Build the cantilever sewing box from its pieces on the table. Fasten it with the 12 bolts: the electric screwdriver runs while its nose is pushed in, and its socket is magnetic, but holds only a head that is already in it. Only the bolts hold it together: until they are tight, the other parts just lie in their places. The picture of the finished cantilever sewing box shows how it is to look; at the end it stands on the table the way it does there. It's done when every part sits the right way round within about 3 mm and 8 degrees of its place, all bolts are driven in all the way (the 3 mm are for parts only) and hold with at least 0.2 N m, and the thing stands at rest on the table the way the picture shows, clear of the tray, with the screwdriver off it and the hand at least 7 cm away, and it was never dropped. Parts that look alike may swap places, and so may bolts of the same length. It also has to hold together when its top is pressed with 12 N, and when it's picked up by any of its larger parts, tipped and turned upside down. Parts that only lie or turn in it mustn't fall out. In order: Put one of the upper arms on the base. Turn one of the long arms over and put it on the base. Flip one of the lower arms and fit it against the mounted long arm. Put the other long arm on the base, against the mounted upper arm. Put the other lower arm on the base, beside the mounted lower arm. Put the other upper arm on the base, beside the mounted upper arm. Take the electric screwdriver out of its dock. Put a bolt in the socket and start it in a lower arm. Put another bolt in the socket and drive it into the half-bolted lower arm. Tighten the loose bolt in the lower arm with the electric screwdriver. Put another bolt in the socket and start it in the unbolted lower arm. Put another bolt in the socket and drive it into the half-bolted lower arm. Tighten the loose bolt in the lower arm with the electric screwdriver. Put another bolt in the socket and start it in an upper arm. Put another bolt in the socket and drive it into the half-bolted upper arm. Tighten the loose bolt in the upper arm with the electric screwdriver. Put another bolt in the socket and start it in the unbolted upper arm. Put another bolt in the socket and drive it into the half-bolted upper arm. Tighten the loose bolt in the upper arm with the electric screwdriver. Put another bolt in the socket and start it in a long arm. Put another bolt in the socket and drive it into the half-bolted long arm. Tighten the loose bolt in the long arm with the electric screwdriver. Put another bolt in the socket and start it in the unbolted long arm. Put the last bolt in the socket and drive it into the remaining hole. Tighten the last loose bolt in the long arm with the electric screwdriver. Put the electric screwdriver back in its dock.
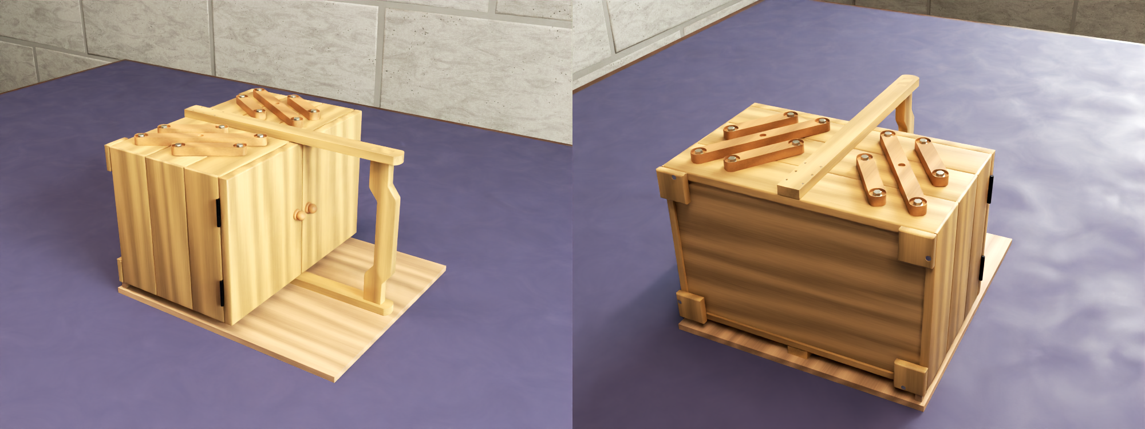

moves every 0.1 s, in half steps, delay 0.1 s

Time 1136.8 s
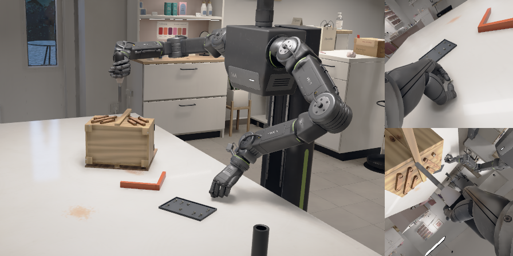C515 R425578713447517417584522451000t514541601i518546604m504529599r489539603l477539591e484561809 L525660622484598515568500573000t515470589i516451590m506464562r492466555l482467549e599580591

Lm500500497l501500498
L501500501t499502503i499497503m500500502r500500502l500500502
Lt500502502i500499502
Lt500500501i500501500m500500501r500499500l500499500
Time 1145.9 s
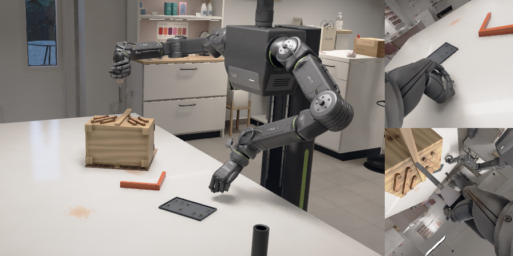C515 R426579711446518418584519450000t514541601i518546604m504529599r489539603l477539591e484561808 L523656622484598515568500573000t514466590i516456591m506463554r492464548l482465543e599578590

R542514430494514473500 L466466485
R550518414491516467500 L458460482
R556520403490518463500t505516492 L450454479
R562522394488520459500 L448450477
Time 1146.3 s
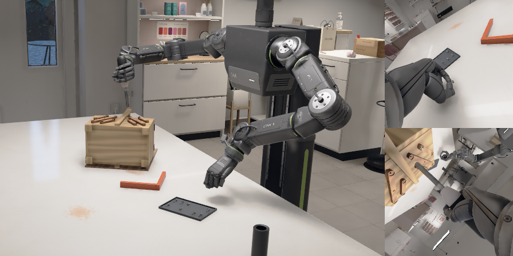C515 R432582699443524421582505443000t514541601i518546604m504529599r489539603l477539591e481566805 L517650619484598515568500573000t514466590i516456592m506462553r491464547l482465543e597576589

R565524391490520457500 L447448476
R567524390488520456500 L450450479
R565522389488520456500 L452454479
R568522389488520456500 L458460482e473486492
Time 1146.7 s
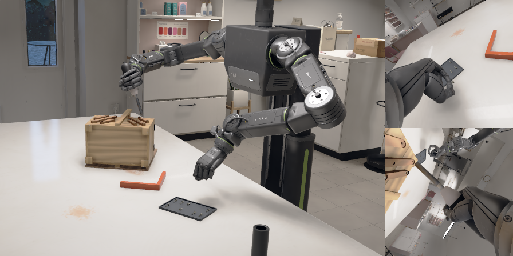C515 R442587682441533426573482434000t514541601i518546604m504529599r489539603l477539591e475569796 L509642616484598515568500573000t514466590i516456592m506462553r491464547l482465543e593575588

R568520389487522457500 L465466483
R567522393490522457500e434458395 L475472488
R562526394490522457500e444482385 L483480491
R561530396493522457500 L490486495
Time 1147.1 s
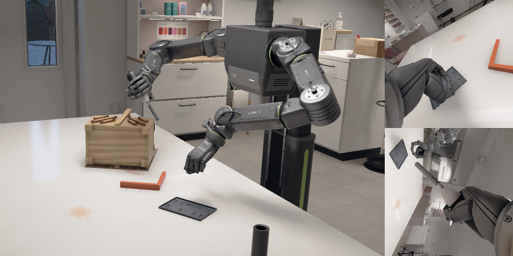C515 R452591663442542430557460428000t514541601i518546604m504529599r489539603l477539591e465563780 L503637613484598515568500573000t514466590i516456592m506462553r491464547l482465543e590573587

R559530394493522457500
R557534400491522456500e485540379
R553542408490522457500e497556390
R546556423488522456500
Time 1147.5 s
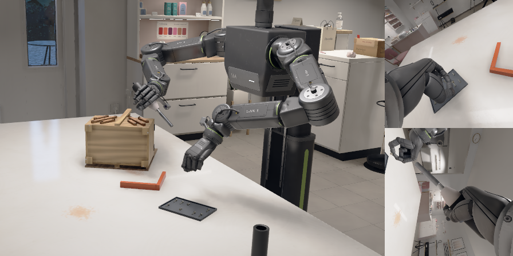C515 R461597646445553435536445425000t514541601i518546604m504529599r489539603l477539591e461569761 L502636612484598515568500573000t514466590i516456592m506462553r491464547l482465543e589572587

R537570440488522456500e523582426 L503500503
R527586458488522456500
R518598475488522456500e545592466
R510610488490522457500
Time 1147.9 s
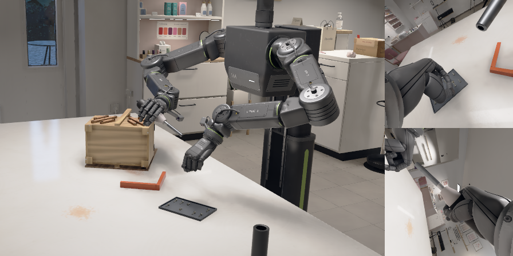C515 R467609636452562438512434426000t514541601i518546604m504529599r489539603l477539591e466583751 L502636612484598515568500573000t514466590i516456592m506462553r491464547l482465543e589573587

R504618496490522457500e558590486
R504616499490520460500
R507608499490518463500e558574486
R514592495491516470500
